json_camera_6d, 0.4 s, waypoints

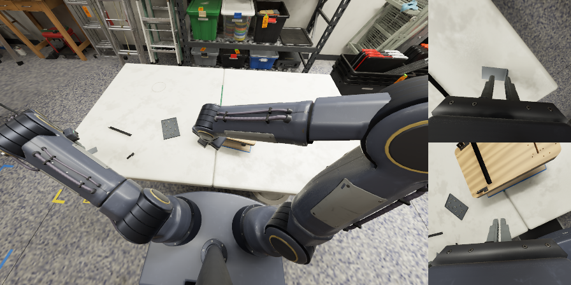R -23 -6 576, -7 21 98, 81 59 -7, 4. L -687 35 726, 1 53 85, -82 49 -30, 22. Base. Camera 694, 0 -53 -85
{"right": {"position": [-0.023, -0.006, 0.576], "rotation": [0.589, -0.781, 0.210, 0.806, 0.588, -0.071], "gripper": 0.004}, "left": {"position": [-0.687, 0.035, 0.726], "rotation": [0.578, 0.693, -0.431, -0.816, 0.494, -0.300], "gripper": 0.022}, "base": [0.000, 0.000, 0.000]}

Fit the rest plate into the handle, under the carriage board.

{"right": {"position": [-0.023, -0.006, 0.576], "rotation": [0.589, -0.781, 0.209, 0.805, 0.588, -0.071], "gripper": 0.007}, "left": {"position": [-0.705, 0.044, 0.724], "rotation": [0.557, 0.707, -0.436, -0.830, 0.473, -0.294], "gripper": 0.023}, "base": [0.000, 0.000, 0.000]}
